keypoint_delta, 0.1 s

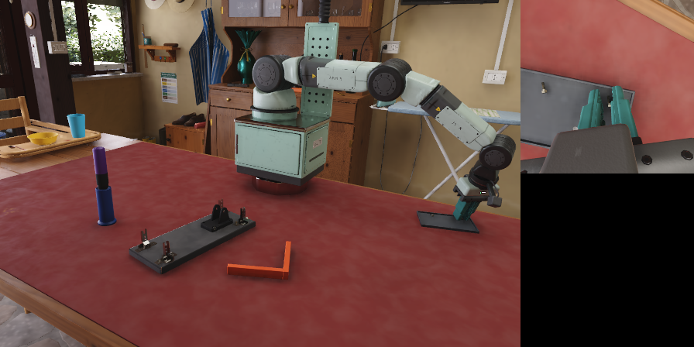R 596 461 1007, -5 94 34, 99 0 13, 14. Camera 1240, 1 33 94, 100 -2 0

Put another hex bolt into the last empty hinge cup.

R500500501
